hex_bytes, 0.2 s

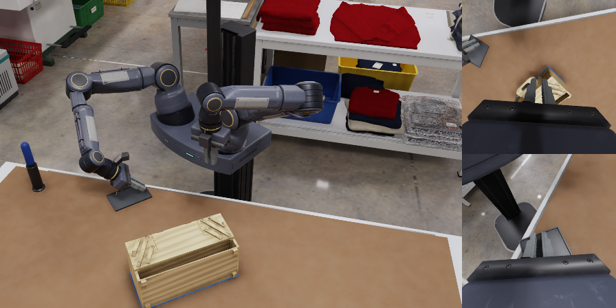R -322 1162 1276, 68 71 20, 28 0 -96, 10. L -47 873 1087, 0 100 1, 90 1 -44, 11. Base. Camera 1186, 1 62 79, 100 -2 0

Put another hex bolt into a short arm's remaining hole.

7E47FF825800800800E79800800800800800800E62800800800
